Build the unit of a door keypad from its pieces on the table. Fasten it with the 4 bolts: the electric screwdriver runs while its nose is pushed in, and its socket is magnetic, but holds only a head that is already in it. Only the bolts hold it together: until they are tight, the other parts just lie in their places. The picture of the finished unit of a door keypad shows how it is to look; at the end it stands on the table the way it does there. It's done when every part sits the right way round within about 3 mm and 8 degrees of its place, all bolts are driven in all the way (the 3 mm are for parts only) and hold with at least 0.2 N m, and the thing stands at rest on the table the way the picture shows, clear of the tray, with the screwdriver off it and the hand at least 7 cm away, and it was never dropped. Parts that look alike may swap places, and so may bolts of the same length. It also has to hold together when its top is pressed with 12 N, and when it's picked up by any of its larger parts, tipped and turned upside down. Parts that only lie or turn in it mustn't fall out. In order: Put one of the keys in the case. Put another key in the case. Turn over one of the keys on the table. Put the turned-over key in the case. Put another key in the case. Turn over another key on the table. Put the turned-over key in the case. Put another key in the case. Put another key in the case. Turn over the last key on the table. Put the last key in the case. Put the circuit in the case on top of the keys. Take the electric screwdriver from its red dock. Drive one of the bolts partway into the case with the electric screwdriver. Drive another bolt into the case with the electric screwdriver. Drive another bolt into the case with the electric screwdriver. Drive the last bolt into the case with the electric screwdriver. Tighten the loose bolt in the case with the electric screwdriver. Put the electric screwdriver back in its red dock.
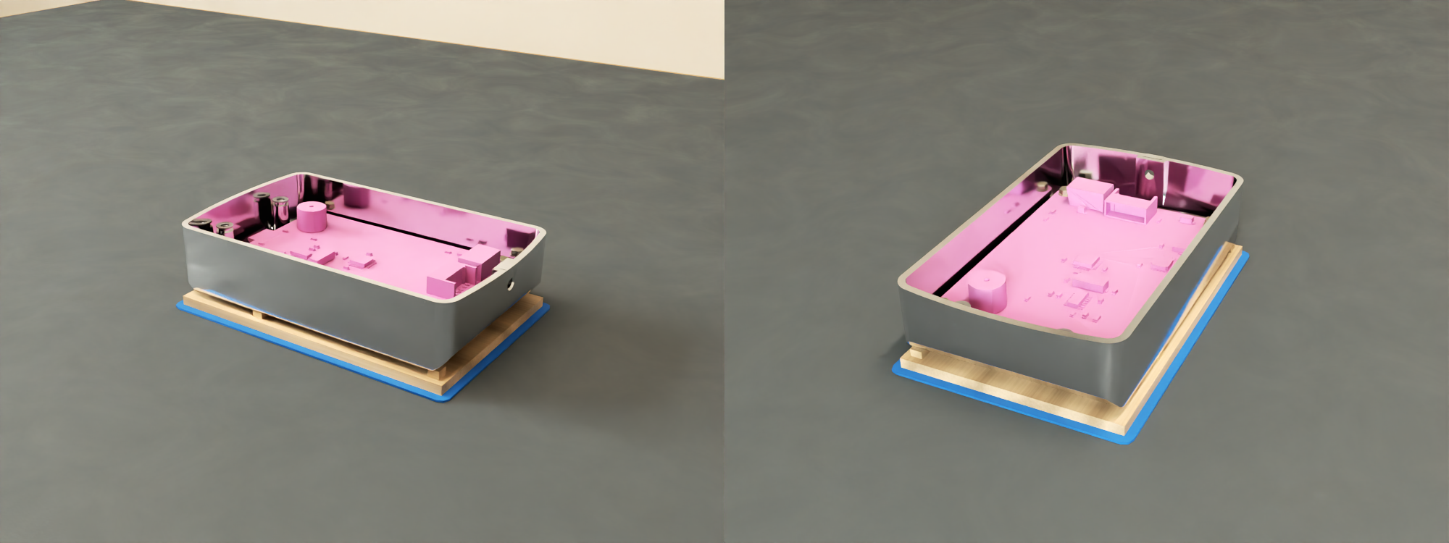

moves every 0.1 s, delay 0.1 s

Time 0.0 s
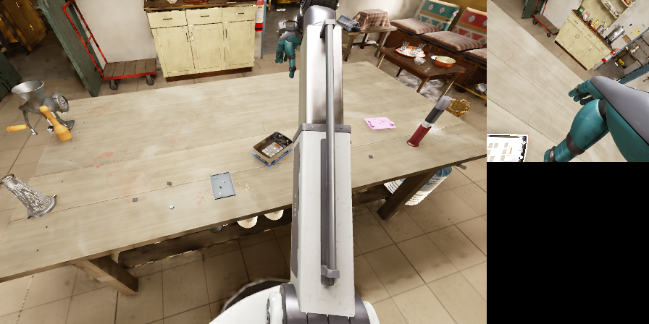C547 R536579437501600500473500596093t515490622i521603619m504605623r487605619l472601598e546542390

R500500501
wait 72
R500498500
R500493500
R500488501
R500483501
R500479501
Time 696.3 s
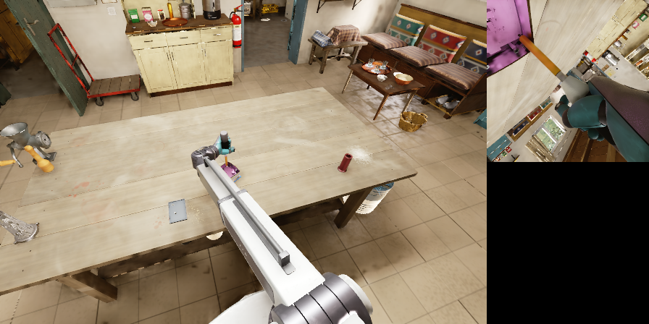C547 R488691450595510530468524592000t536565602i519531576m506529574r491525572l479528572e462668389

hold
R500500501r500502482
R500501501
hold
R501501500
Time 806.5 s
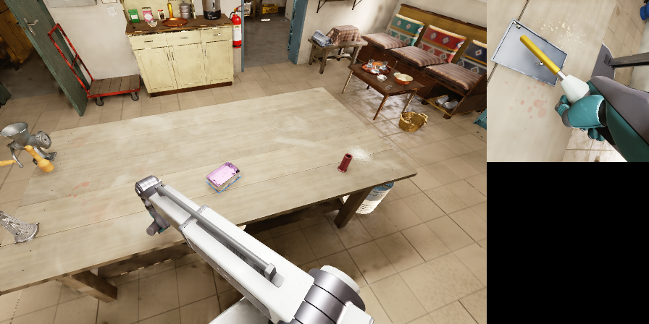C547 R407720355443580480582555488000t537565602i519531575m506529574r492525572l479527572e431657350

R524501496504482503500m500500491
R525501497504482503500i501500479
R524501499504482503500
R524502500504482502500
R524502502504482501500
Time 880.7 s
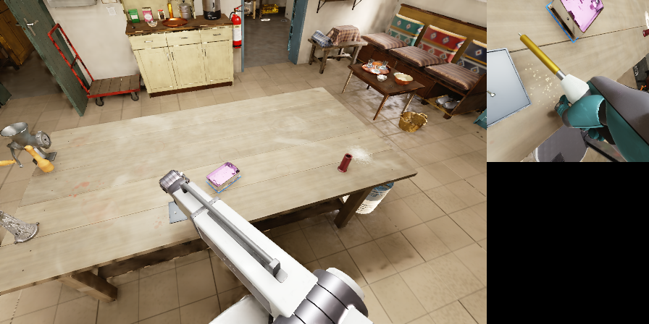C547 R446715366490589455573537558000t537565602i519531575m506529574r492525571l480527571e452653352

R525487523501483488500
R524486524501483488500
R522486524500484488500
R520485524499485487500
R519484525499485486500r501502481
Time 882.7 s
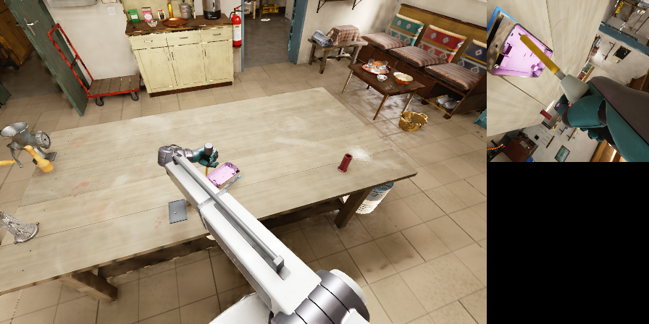C547 R471684415593527475520522596000t537565602i519531575m506529574r492525571l479527571e436656382

R496503514496496490500
R497508509497498494500i500500479
R499508504r500502481
R500506501500499501500
hold
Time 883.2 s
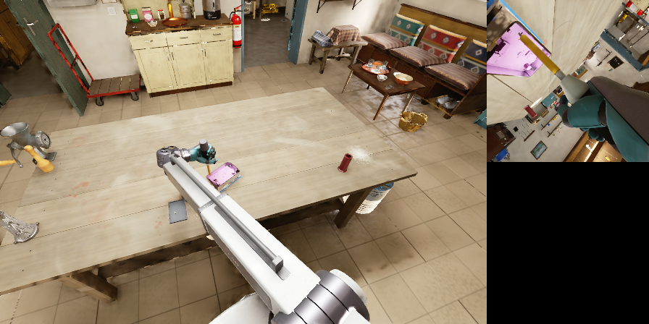C547 R469685422597510478519526595000t537565602i519531575m506529574r491525571l479527571e432664388

hold
Rm499500494
R501499501500500502500
hold
hold
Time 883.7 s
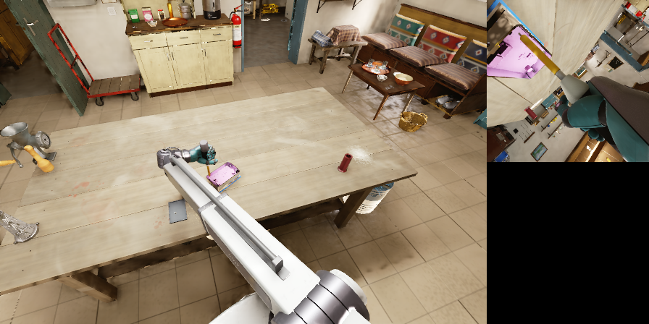C547 R469686422597511479517526595000t537565602i519531575m505529574r492525571l479527571e432664387

Rm500500494
hold
Rm501500494
Ri501500479
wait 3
Ri500500479
Rr501502481
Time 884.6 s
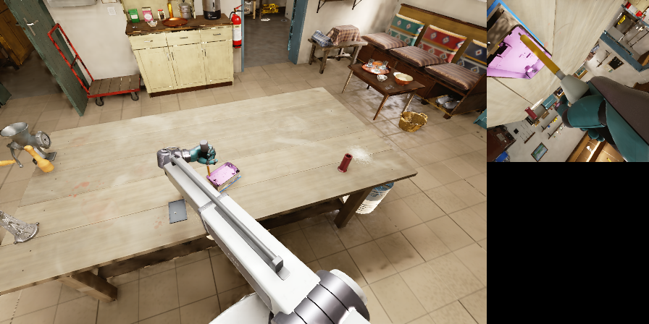C547 R469686422597511479517526595000t537565602i519531575m506529574r492525571l479527571e432664387

hold
hold
Rr500502481
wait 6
Rm500501494
hold
hold
hold
Rr499502481
hold
hold
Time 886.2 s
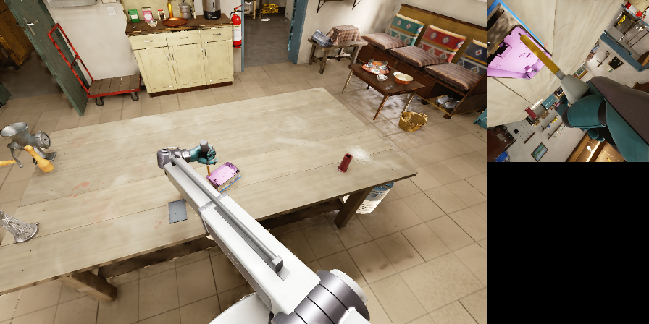C547 R469686422597511479517526595000t537565602i519531575m506529574r491525571l479527571e432664387

hold
Rm499500494r500502481
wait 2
Rt496507496
Rm500500494
hold
R500501501i500500479m501500494
R500503501
R501504502
R501505502t497507496
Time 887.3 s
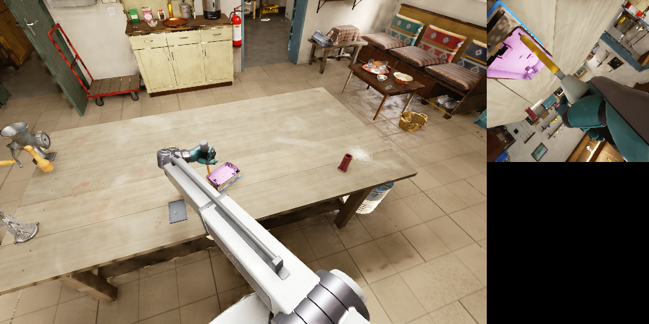C547 R468687422597511479517526595000t536565602i519531575m506529574r492525571l479527571e432665388

R501506502m500499494
R501505501
R501503500
R501502500
hold
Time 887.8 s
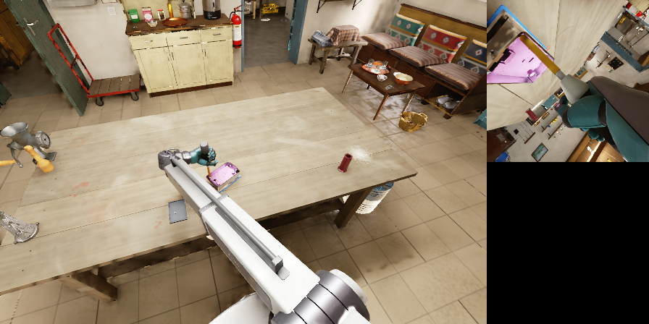C547 R469690422597511479517526595000t536565602i519531575m506529574r492525571l479527571e432667388

R501501501t498507496
hold
Rr501502481
hold
hold
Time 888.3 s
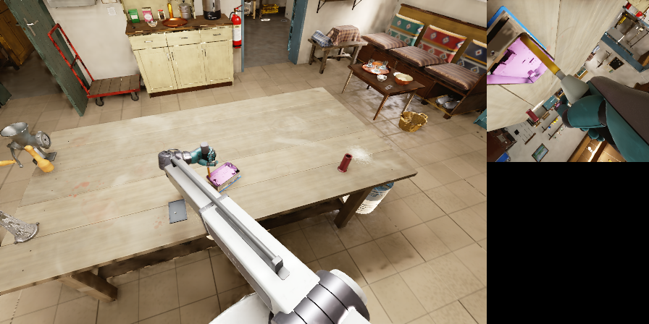C547 R469690423597512479517526595000t537565602i519531575m506529574r492525571l479527571e432667388

Rr500502481
hold
hold
hold
Rm500500494
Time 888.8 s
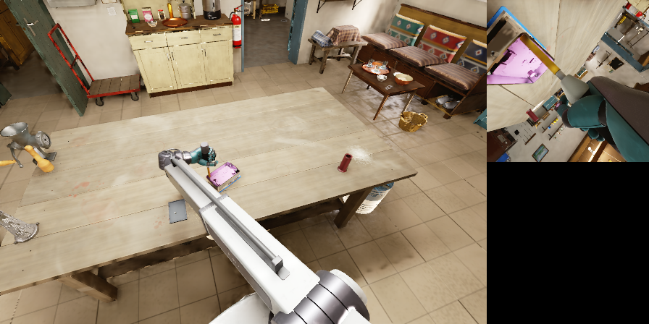C547 R468690423597512479517526595000t537565602i519531575m506529574r492525571l479527571e432667388

hold
hold
hold
R501498500
R501497500
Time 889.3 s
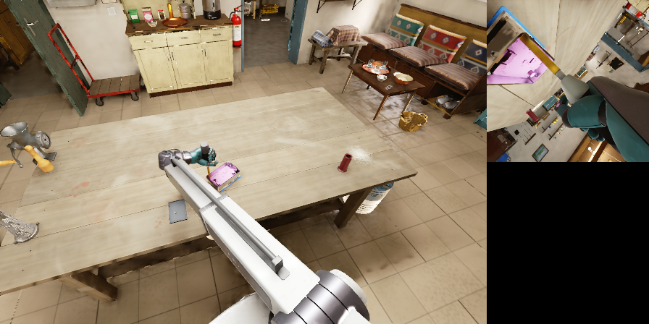C547 R468690423597512479517526595000t537565602i519531575m505529574r492525571l479527571e432667388

R501497500
hold
hold
R501499500
R502501500
hold
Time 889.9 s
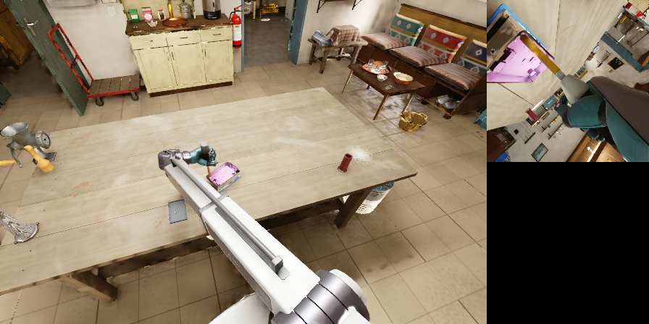C547 R469690422597511479517526595000t537565602i519531575m505529574r492525571l479527571e432667388

R501501500
hold
hold
hold
hold
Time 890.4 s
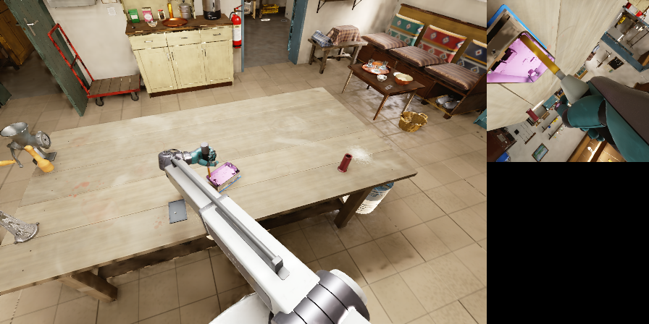C547 R469690422597512479517526595000t537565602i519531575m505529574r492525571l479527571e432667388

hold
Rt497507495
Rr499502481
hold
R501500501
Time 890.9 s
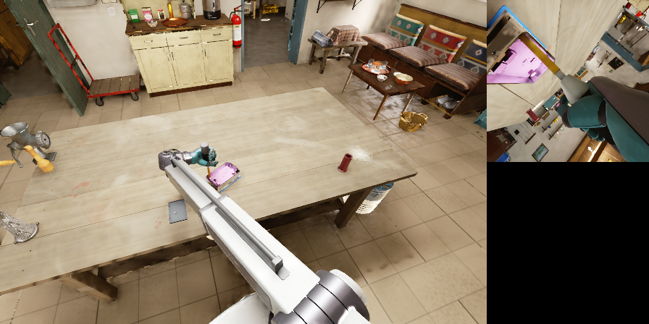C547 R469690422597512479517526595000t537566601i519531575m505529574r492525571l479527571e432667388

Rr500502481
hold
Rt497507497
R501498500
R500497500m500501494
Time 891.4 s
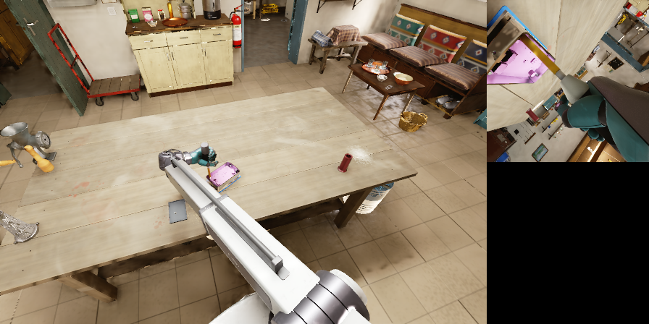C547 R469690422597511479517526595000t537565602i519531575m505529574r492525571l479527571e432667388

R500497501
Ri500500480
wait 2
R500500501t497508495
R500501501
R501501500m501500494
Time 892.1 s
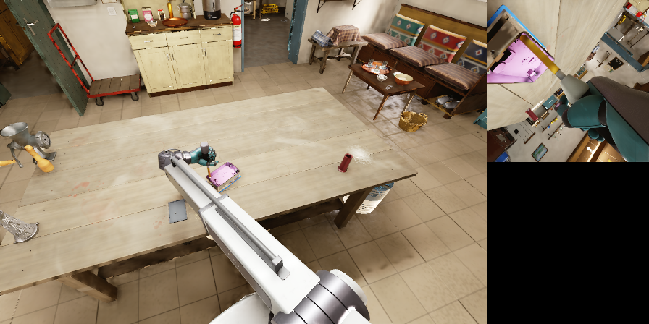C547 R469690422597511479517526595000t537565602i519531575m505529574r492525571l479527571e432667388

hold
hold
R501501501
hold
Rm500500494
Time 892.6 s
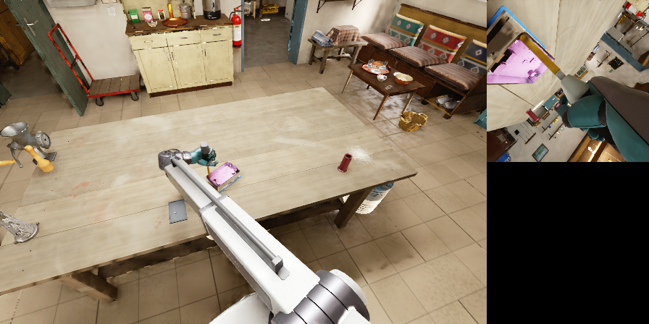C547 R469690422597512479517526595000t537565602i519531575m506529574r492525571l479527571e432667388

hold
hold
hold
hold
Rr501502481
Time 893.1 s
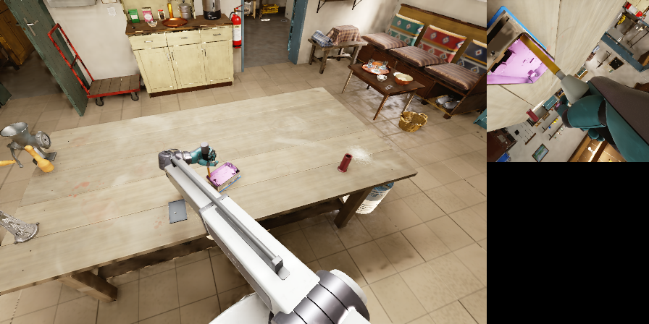C547 R469690423597512479517526595000t537565602i519531575m506529574r492525571l479527571e432667388

hold
Rt497508495m500499494
hold
R500499501
R500498500r500502481
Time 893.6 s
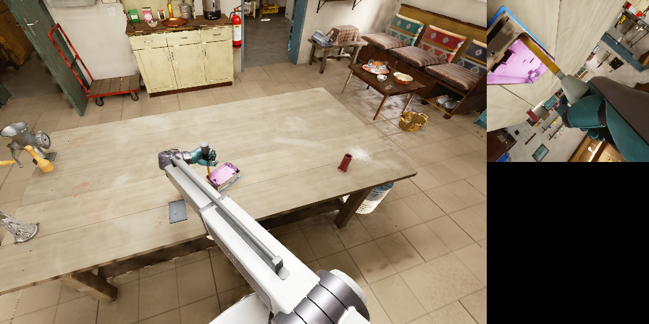C547 R469690423597512479517526595000t537565602i519531575m506529574r492525571l479527571e432667388

hold
R501498500
hold
R502499500
R501501500
